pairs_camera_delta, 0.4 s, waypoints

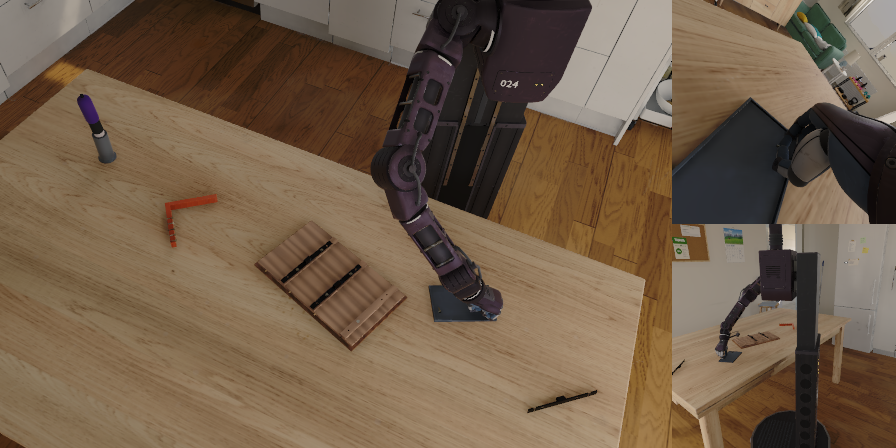R 338 204 1392, -6 62 78, 100 1 7, 0, tips 15 34 90, 16 45 91, 6 38 53, -8 35 48, -18 35 43. Base. Camera 1208, 6 -62 -79

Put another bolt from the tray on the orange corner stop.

position x=+1 y=-2 z=-3 thumb thumb_x=+0 thumb_y=+4 thumb_z=-2 index index_x=+1 index_y=-4 index_z=-2 middle middle_x=+0 middle_y=+0 middle_z=+0 ring ring_x=+0 ring_y=+1 ring_z=-1 little little_x=+0 little_y=+0 little_z=+0 | base forward=+0 left=+0 turn_left=+0.0
